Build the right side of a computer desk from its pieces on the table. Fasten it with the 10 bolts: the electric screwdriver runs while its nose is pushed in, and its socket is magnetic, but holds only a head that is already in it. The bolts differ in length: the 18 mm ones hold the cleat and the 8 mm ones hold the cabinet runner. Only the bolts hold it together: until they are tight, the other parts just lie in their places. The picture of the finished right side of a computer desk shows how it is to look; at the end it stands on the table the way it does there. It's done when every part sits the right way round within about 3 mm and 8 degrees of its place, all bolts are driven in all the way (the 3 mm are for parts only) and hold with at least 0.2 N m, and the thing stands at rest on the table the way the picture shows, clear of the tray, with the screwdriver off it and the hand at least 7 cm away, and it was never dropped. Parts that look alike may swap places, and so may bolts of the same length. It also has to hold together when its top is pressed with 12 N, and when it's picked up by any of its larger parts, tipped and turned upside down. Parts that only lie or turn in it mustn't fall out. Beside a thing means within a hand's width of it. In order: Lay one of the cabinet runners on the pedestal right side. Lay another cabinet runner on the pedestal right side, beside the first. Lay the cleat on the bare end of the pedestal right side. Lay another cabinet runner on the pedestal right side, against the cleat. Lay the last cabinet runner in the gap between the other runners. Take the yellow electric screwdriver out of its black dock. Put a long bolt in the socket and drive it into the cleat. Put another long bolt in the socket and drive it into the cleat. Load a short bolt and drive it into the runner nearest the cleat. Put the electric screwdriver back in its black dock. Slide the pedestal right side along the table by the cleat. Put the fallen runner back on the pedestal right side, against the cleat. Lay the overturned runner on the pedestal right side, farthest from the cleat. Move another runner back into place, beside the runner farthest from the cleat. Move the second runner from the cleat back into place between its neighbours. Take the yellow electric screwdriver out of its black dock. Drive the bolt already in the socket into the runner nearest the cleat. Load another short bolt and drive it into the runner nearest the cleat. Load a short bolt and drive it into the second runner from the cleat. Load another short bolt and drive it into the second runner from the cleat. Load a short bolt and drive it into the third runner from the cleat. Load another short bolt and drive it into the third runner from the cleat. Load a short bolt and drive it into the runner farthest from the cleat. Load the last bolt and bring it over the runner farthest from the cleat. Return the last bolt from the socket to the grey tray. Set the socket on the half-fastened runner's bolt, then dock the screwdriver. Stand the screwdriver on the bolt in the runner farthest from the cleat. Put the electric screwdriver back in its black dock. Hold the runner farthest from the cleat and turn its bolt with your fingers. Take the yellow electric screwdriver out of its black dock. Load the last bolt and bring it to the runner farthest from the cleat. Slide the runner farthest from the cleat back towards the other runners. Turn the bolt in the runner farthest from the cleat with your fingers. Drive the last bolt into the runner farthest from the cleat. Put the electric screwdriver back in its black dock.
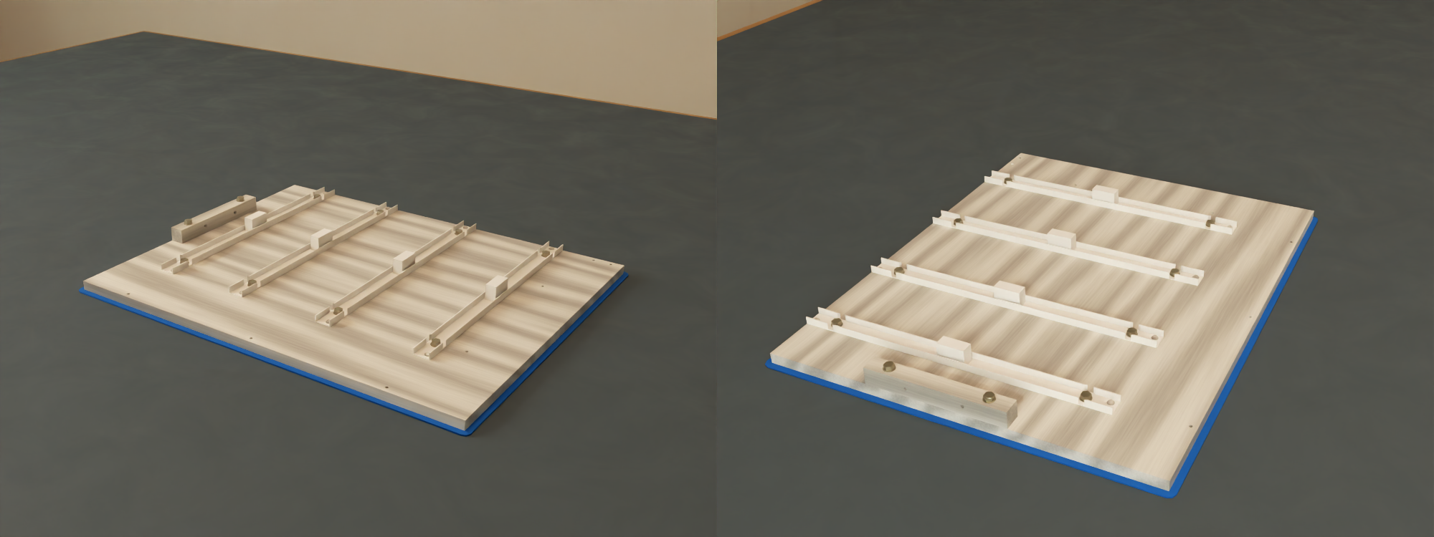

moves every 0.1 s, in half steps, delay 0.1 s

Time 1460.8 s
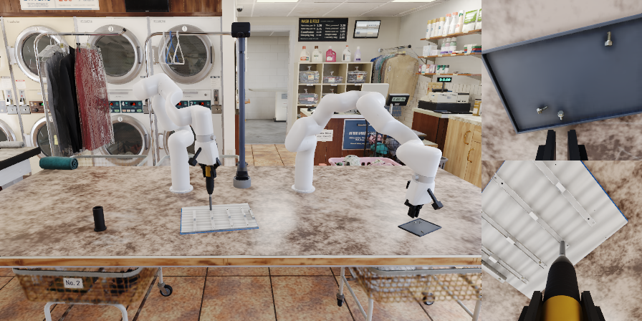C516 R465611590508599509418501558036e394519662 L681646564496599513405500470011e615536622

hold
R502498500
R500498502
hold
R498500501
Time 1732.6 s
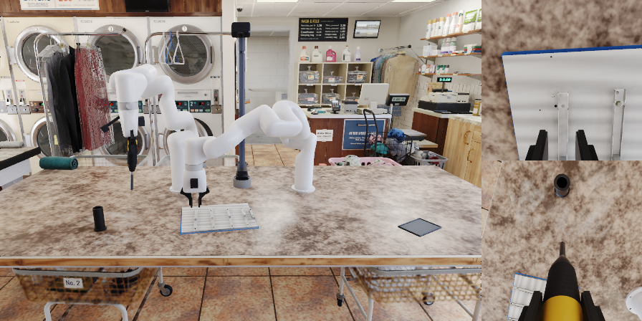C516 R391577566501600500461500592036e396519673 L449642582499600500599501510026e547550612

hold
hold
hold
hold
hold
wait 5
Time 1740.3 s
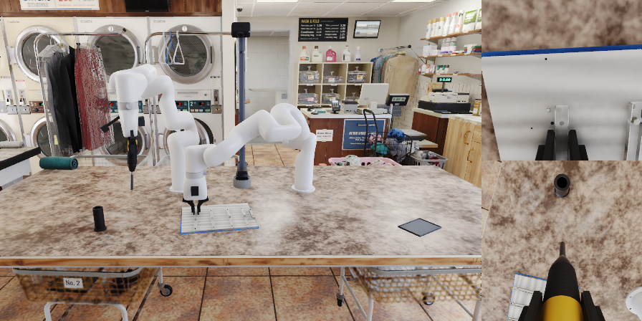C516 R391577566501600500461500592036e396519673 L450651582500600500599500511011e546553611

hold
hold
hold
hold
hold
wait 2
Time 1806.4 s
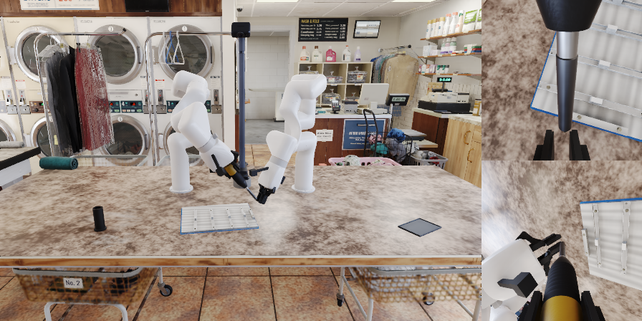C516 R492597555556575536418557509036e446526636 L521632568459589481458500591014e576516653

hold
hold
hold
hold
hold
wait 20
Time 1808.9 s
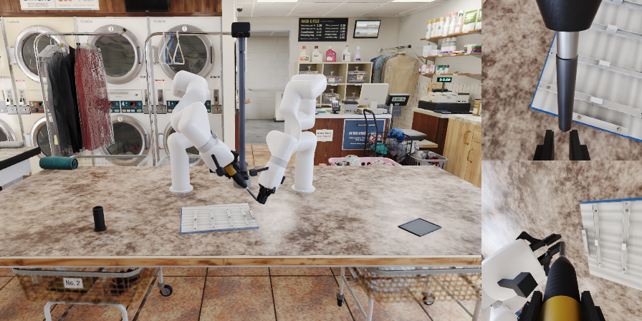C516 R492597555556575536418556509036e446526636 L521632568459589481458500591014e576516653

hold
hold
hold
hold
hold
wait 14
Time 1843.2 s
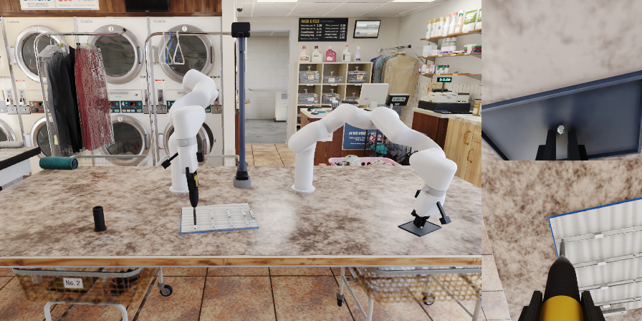C516 R454607546511599499505501600036e455525652 L682651553493596527403501474011e632553620

hold
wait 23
L498494500
L496476501500502502500
L485458500500508502515
L455456505497520505500
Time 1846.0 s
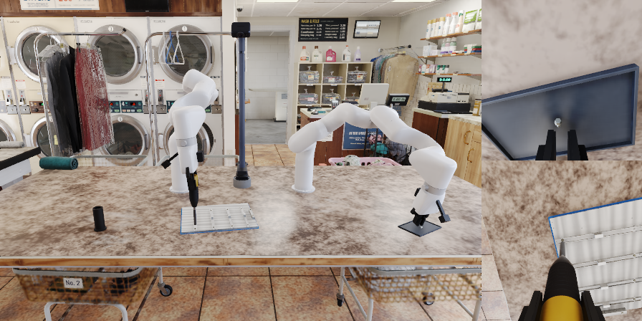C516 R454607546511599499505501600036e455525652 L681648553493596527403500476011e631552620

L417470510496530509500e475442535
L401476514496536509500
L400476512496540509500
L398478511495540511500
L395482515495540511500
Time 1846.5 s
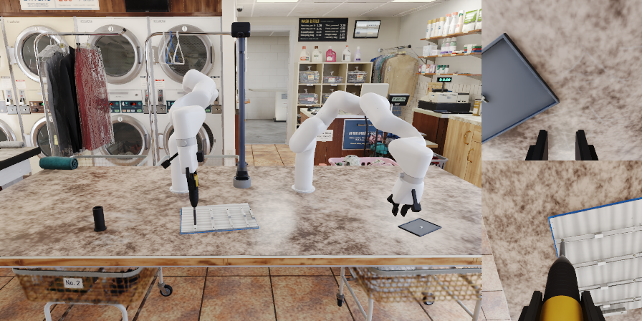C516 R454607546511599499505501600036e455525652 L658640556494597525401492507026e624537628

L400482514494540509500
L398484513494540509500
L397484515493540511500e461468531
L398484513493540511500
L400486514494540509500
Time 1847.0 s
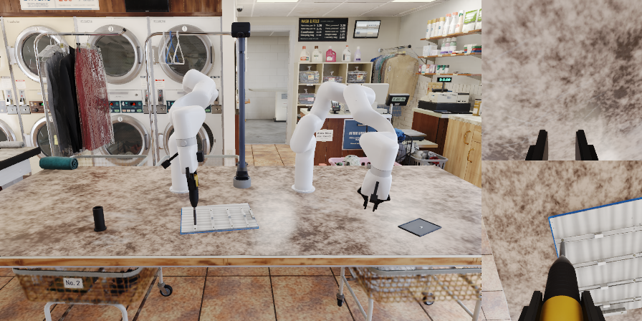C516 R454607546511599499505501600036e455525652 L630635560494598521412485545026e612525637

L398488511494540509500
L396488513492540508500
L398490513492540506500
L400490512492540506500
L398490513492540506500
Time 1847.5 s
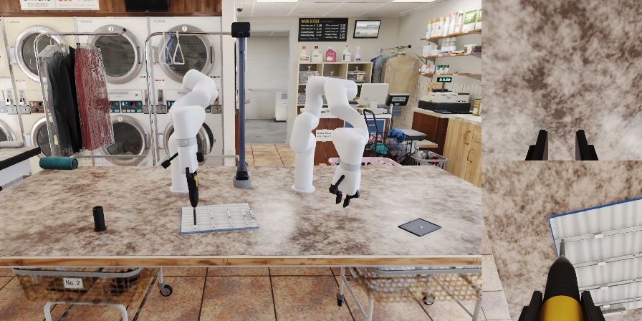C516 R454607546511599499505501600036e455525652 L602632563496599516436485576026e597519644

L400492514490540506500
L396492513490542506500
L398494513491542504500
L398494511491540504500
L396496513489540501500
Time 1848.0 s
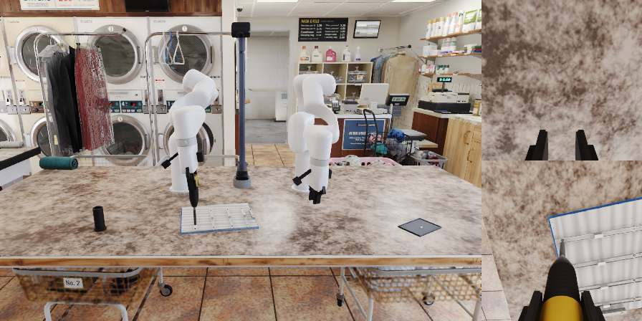C516 R454607546511599499505501600036e455525652 L574630567497599510471490595026e581516652

L396498513489540501500e463500526
L404500511491538502500
L413500509491536502500
L434498508492526500500
L442498508494522500500
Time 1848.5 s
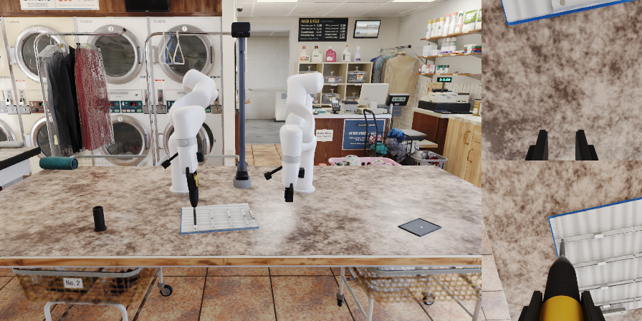C516 R454607546511599499505501600036e455525652 L548630570498600502506498600026e573516657

L441498506494524500500
L426500508492530498500
L413502509490536498500
L402504512488540497500
L396504513487542495500
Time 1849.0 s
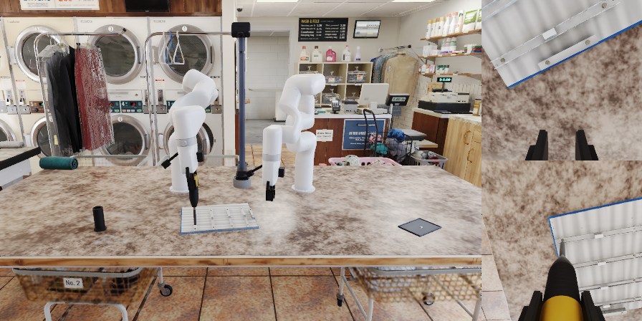C516 R454607546511599499505501600036e455525652 L528630573499600495534505594026e575516655

L396506513487542495500
L398508511487540493500
L396508513487542493500
L396508511488542491500
L398510511486540490500
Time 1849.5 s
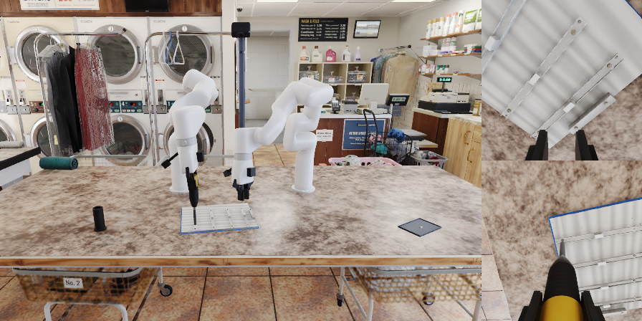C516 R454607546511599499505501600036e455525652 L500632576501599483568511573026e581521634

L395510515486540490500
L398512513486540488500
L396512511485542486500
L396512513485542486500
L400512512485540486500e423552478
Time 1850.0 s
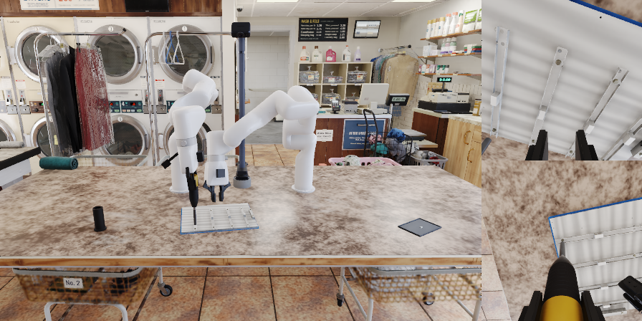C516 R454607546511599499505501600036e455525652 L468635580503595470593508537026e561535618

L406518511485536484500
L419522510487530486500
L438524507488524489500
L468526502493514494500
L492524500
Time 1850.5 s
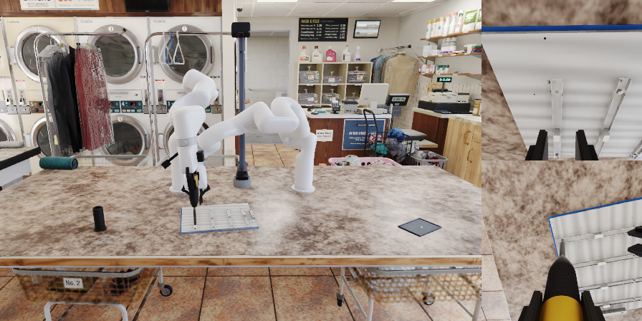C516 R454607546511599499505501600036e455525652 L450641583505592460599500513026e546546617

L501512494
hold
hold
hold
hold
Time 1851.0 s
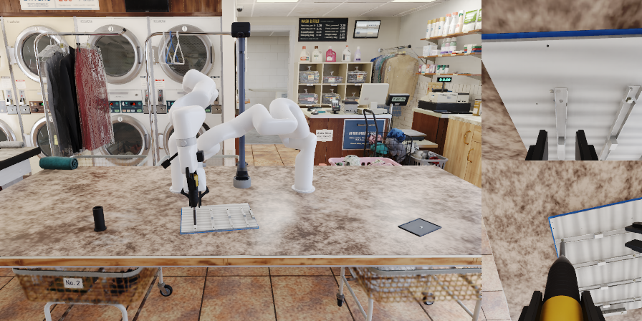C516 R454607546511599499505501600036e455525652 L450644582505591460599500512026e545547616

hold
hold
hold
L500500500
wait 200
R498502500
R496508499
R498510501
R500508500
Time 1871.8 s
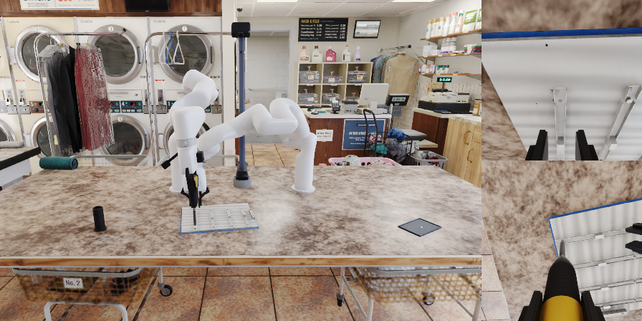C516 R453608546511599499505501600036e455525651 L450644582505591460599500512026e545547616

R500506500
R500504500
R500502500
hold
hold
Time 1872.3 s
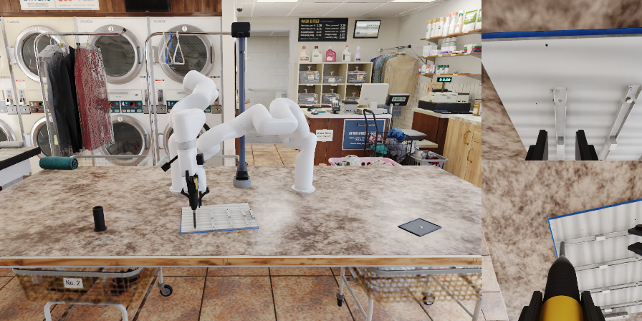C516 R453610546511599499505501600036e456526651 L450644582505591460599500512026e545547616

hold
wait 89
R500500500
hold
R500500500
hold
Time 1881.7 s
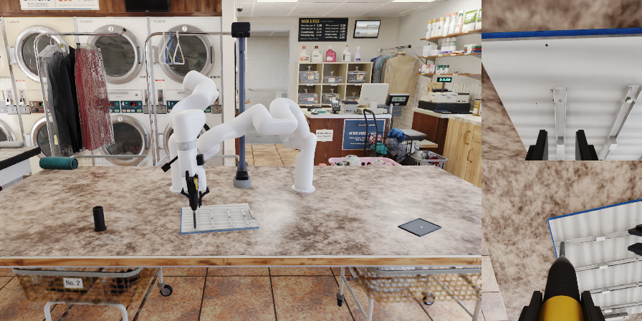C516 R453611546511599499505501600036e456526651 L450644582505591460599500512026e545547616

hold
hold
hold
hold
hold
hold
hold
hold
hold
hold
hold
hold
hold
hold
hold
hold
hold
hold
hold
hold
hold
hold
hold
hold
hold
hold
hold
hold
hold
hold
hold
hold
hold
hold
hold
hold
hold
hold
hold
hold
hold
hold
hold
hold
hold
hold
hold
hold
hold
hold
hold
hold
hold
hold
hold
hold
hold
hold
hold
R500500500
hold
R500500500
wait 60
R498500500
hold
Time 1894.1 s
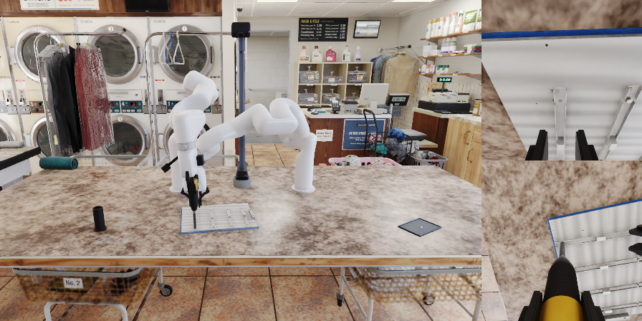C516 R453611546511599499505501600036e456526651 L450644582505591460599500512026e545547616

R500500500
hold
hold
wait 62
R500500500
hold
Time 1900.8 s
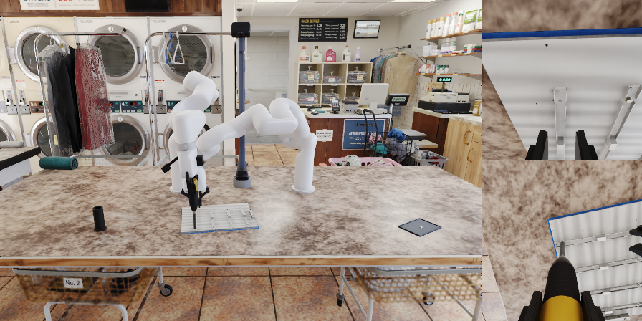C516 R453611546511599499505501600036e456526651 L450644582505591460599500512026e545547616

hold
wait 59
R498498500
hold
hold
R500498500
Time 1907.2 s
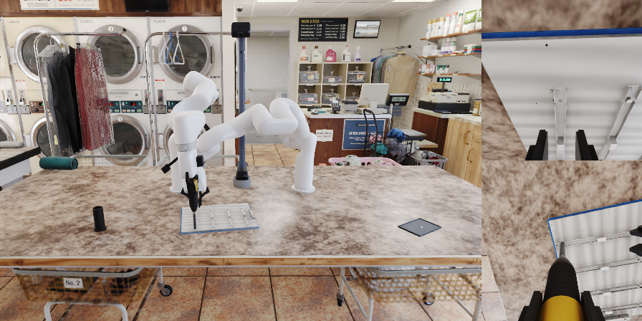C516 R453612546511599499505500600036e456526651 L450644582505591460599500512026e545547616

R500498500498502501500
hold
hold
hold
hold
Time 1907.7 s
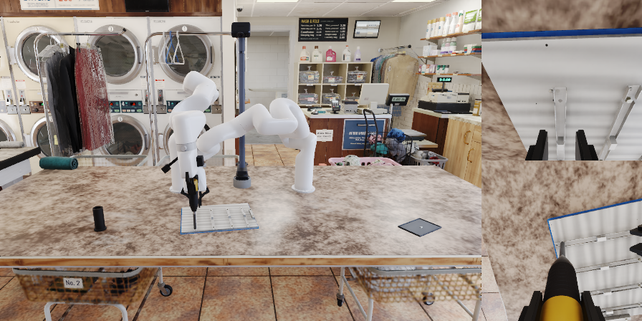C516 R453612546511599499506501600036e456526651 L450644582505591460599500512026e545547616

hold
hold
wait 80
R500498498500498502500
R500498498500492502500
R500498500498482500500
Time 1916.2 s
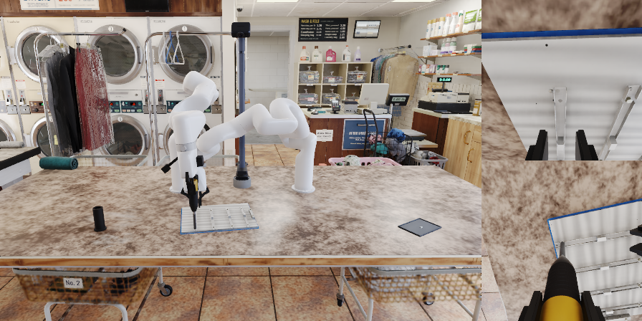C516 R453612546511599499505501600036e456526651 L450644582505591460599500512026e545547616

R500498502498478500500
R500498500500478500500
R502498500500478502500
R500498500500476500500
R500498500500476500500
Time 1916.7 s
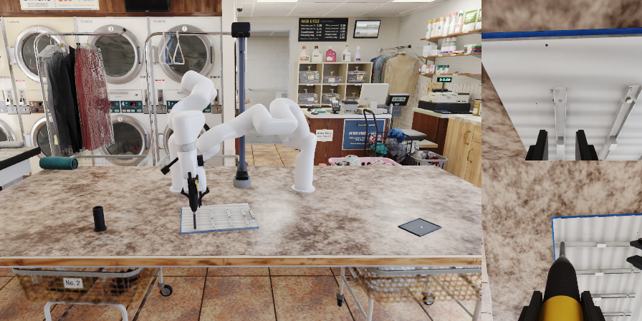C516 R453612546511599501486501599036e453525650 L450644582505591460599500512026e545547616

R498498500500478500500
R500498500500478500500
R500498500500478500500
R500498500500478500500
R500498500500478500500
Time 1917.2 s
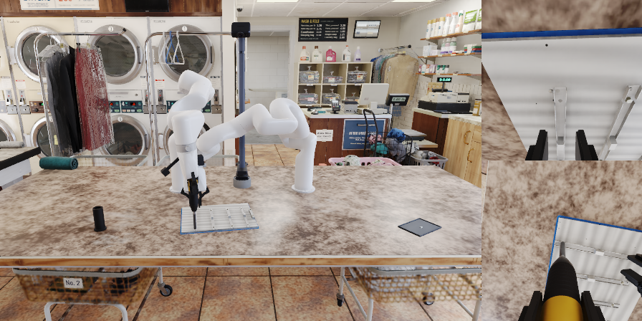C516 R453612546511599503465501594036e451524648 L450644582505591460599500512026e545547616

R500498500500484500500
hold
hold
hold
hold
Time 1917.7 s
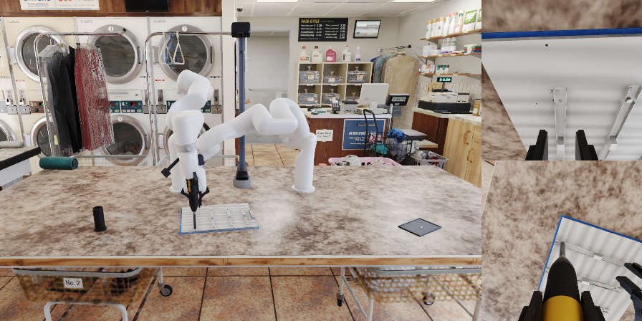C516 R453612546510599504455501589036e450523648 L450644582505591460599500512026e545547616

hold
hold
hold
hold
hold
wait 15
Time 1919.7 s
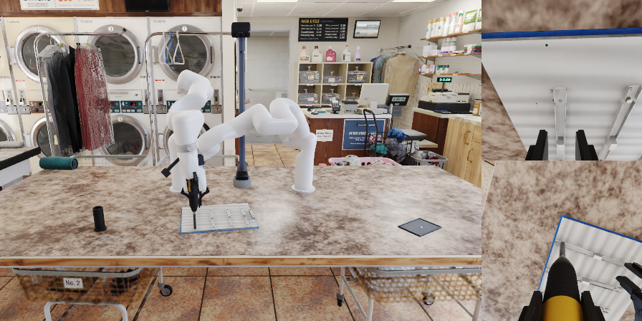C516 R453612546510599504455501589036e450523648 L450644582505591460599500512026e545547616

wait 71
R500498500500494500500
R500498500500480500500
R500498500500468500500e498500493
R498498500500464500500
R498498500500464500500
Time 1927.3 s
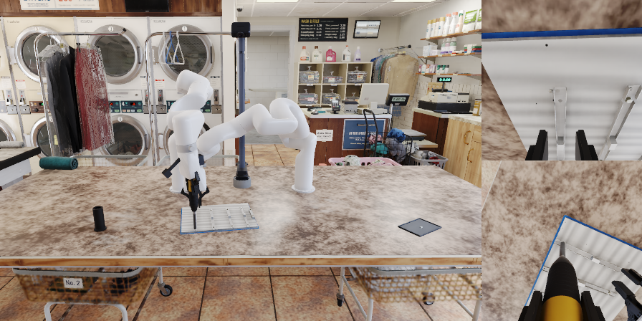C516 R453612546509599505443501582036e449523647 L450644582505591460599500512026e545547616

R498498500500464500500
R498498500500462500500
R500498500500462500500
R500498500500464500500
R500498500500464500500
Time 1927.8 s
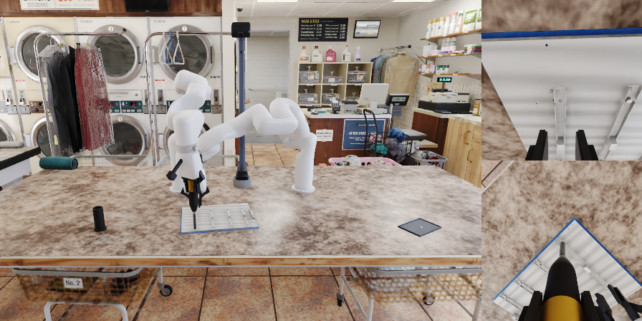C516 R453612546507599508418501558036e447523645 L450644582505591460599500512026e545547616

R500498500500464500500
R500498500500464500500
R500498500500464500500e503502497
R500498500500464500500
R500498500500464502500
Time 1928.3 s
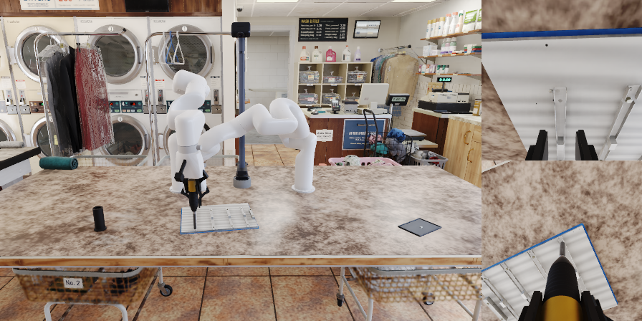C516 R453612546504599510404502526036e446523644 L450644582505591460599500512026e545547616

R500498500500464500500
R498498500500470500500
R500498500500482500500
hold
hold
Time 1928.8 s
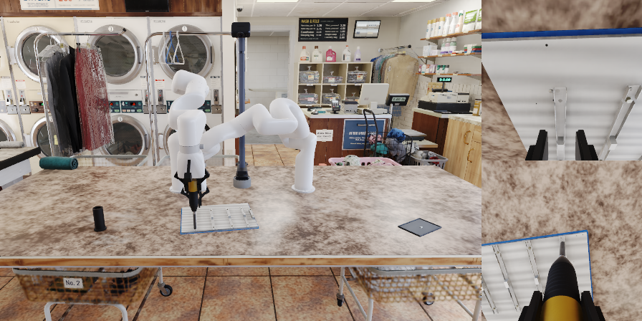C516 R453612547501599510400502498036e445523643 L450644582505591460599500512026e545547616

hold
hold
hold
hold
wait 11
R500498500500494500500
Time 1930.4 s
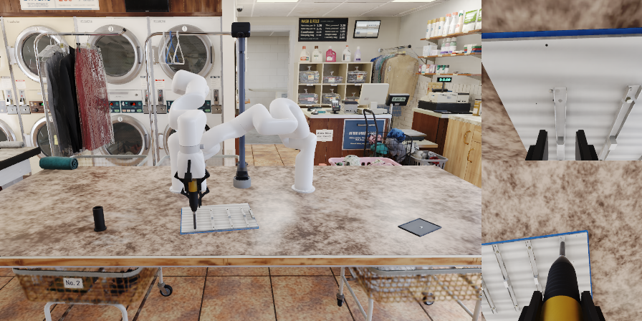C516 R453612547501599510400501498036e445523643 L450644582505591460599500512026e545547616

R498498500500478500500
R498498500500466500500
R498498500500464500500
R500498500500464500500
R500498500500464502500
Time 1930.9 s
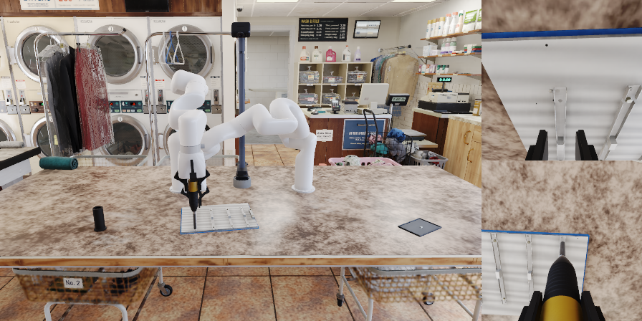C516 R453612547500599510403502478036e444522643 L450644582505591460599500512026e545547616

R500498500500464502500
R498498500500464500500
R498498500500464500500
R500498500500464502500e503500503
R500498500500464502500
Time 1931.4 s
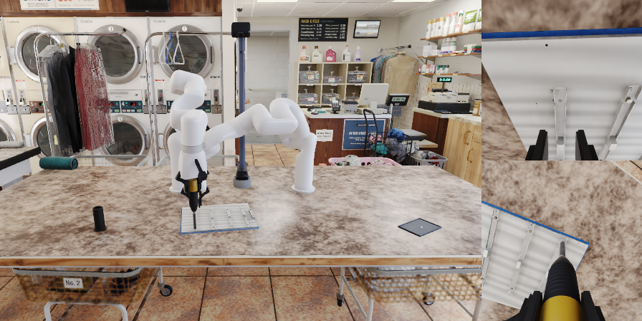C516 R453612547496599509416502446036e442521643 L450644582505591460599500512026e545547616

R500498500500462502500
R499498498500462502500
R499498498500464502500
R498498500500464500500
R498498500500466502500
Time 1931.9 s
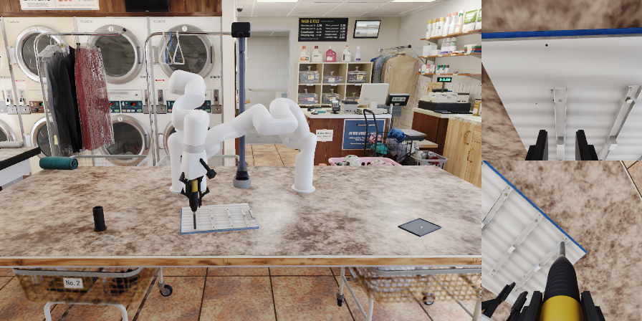C516 R453612547493599507440502420036e441521644 L450644582505591460599500512026e545547616

R500498500500470502500
hold
hold
hold
hold
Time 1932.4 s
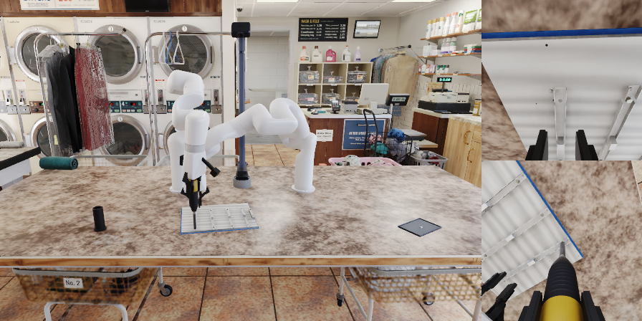C516 R453612547492599506457501410036e439520644 L450644582505591460599500512026e545547616

hold
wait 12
R498498500500492502500
R500498498500478502500
R500498498500468502500
R500498500500464502500
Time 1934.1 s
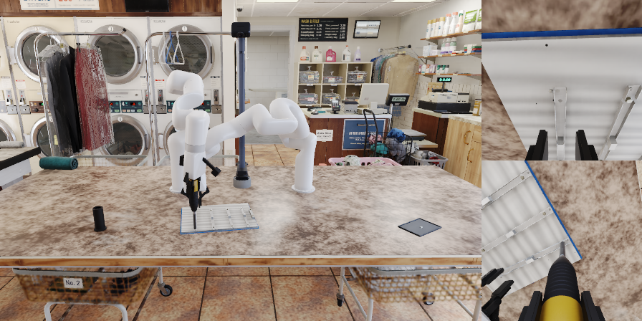C516 R453612547491599505467502406036e439520644 L450644582505591460599500512026e545547616

R500498500500462500500
R498498500500462500500
R500498500500464502500
R500498500500464502500
R499498498500464500500
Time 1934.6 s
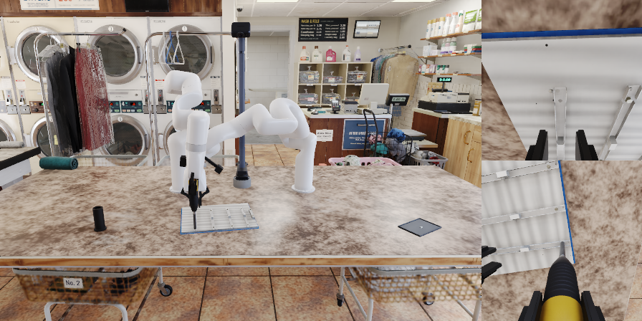C516 R453612547490599501505501400036e436519645 L450644582505591460599500512026e545547616

R500498500500464500500
R502498500500464502500
R500498500500464502500
R499498498500464500500
R499498498500464500500
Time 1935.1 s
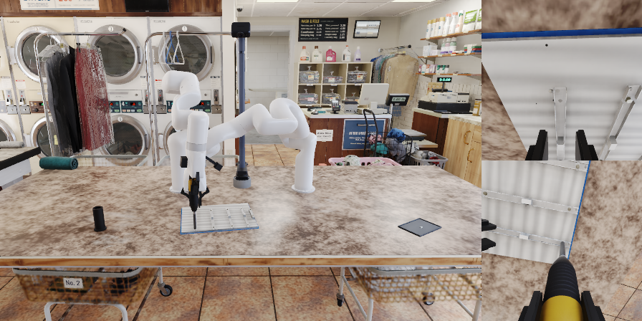C516 R453612547490599498536501407036e433518646 L450644582505591460599500512026e545547616

R500498500500464502500
R502498500498464501500
R500498500498472500500
R498498500500486500500
hold
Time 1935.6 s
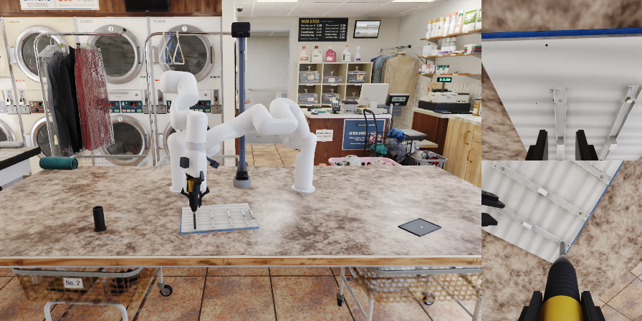C516 R453612547491599495562501421036e431518647 L450644582505591460599500512026e545547616

hold
hold
hold
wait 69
R500498500500498502500
hold
